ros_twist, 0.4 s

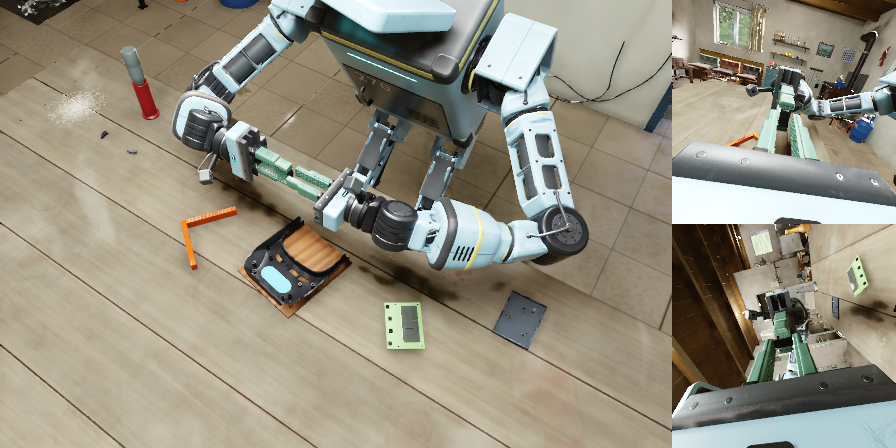R 500 -11 270, -2 100 -1, 1 -1 -100, 26. L 500 16 271, 3 -100 1, -100 -3 -1, 18. Base. Camera 1034 471 1062, -49 -34 -80, -56 83 -1

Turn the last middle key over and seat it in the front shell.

right_twist: {linear: {x: 0.007, y: -0.024, z: -0.026}, angular: {x: -0.20, y: 0.02, z: 0.00}}
right_gripper: {position: 0.021}
left_twist: {linear: {x: -0.003, y: 0.102, z: 0.000}, angular: {x: 0.00, y: 0.00, z: 0.00}}
left_gripper: {position: 0.018}
cmd_vel: {linear: {x: 0.000, y: 0.000}, angular: {z: 0.000}}
